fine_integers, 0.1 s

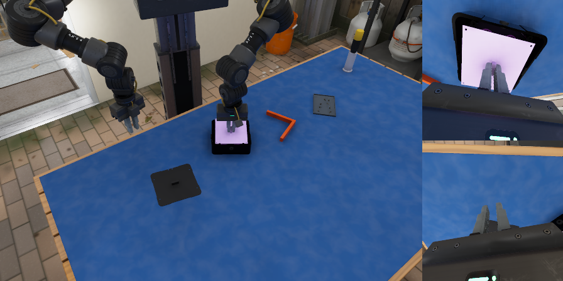R 420 -301 133, 0 0 -100, -50 87 0, 16. L 483 57 69, -16 6 -99, -34 -94 0, 7. Base. Camera 1304 -291 873, -68 22 -70, 33 95 -2
42020,-30071,13258,8090,-30346,-27,1592,48251,5707,6851,-30549,5315,2636,672,0,0,0

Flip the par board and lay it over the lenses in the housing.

42023,-30068,13253,8092,-30347,-21,1592,48233,5602,6335,-30558,5312,2634,0,2,0,-1
